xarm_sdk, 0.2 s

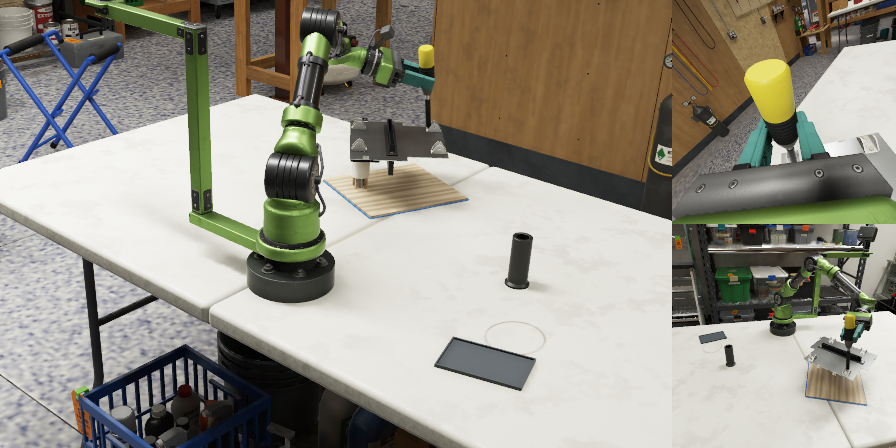R 574 109 1024, 67 -69 -28, -74 -65 -18, 35. Camera -1131 -1054 1618, 69 58 -43, 65 -76 3
arm.set_servo_cartesian([574.4, 108.6, 1023.8, -147.0, -70.2, -80.3])
arm.set_gripper_position(313)

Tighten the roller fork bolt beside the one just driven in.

arm.set_servo_cartesian([574.7, 109.3, 1023.6, -147.1, -70.3, -80.2])
arm.set_gripper_position(223)
